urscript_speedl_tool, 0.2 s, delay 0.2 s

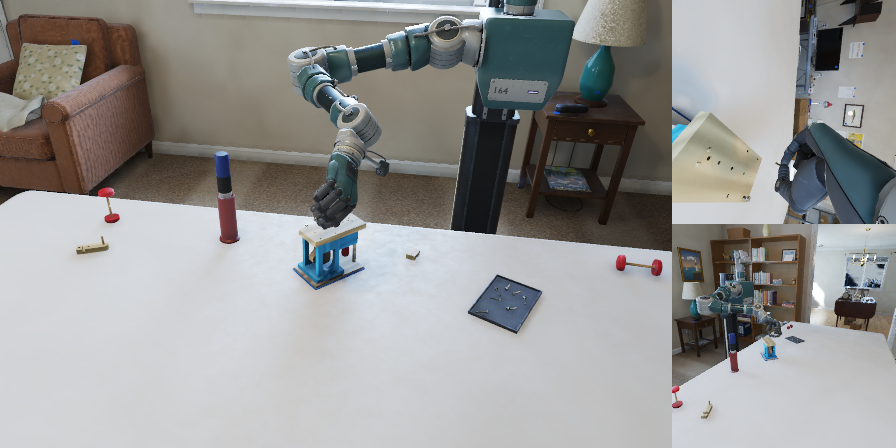R -33 521 875, -69 67 -27, 36 0 -93, 0, tips 17 40 107, 19 53 108, 7 43 70, -10 41 63, -21 39 57. Base. Camera 662, 1 51 86, 100 -1 0

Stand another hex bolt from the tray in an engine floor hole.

speedl(in_tool([0.000, 0.000, 0.000, 0.00, 0.00, 0.00]), a=5)
rq_move(255)
set_thumb([0.000, 0.000, 0.000])
set_index([0.000, 0.000, 0.000])
set_middle([0.000, 0.000, 0.000])
set_ring([0.000, 0.000, 0.000])
set_little([0.000, 0.000, 0.000])
set_base([0.000, 0.000, 0.00])
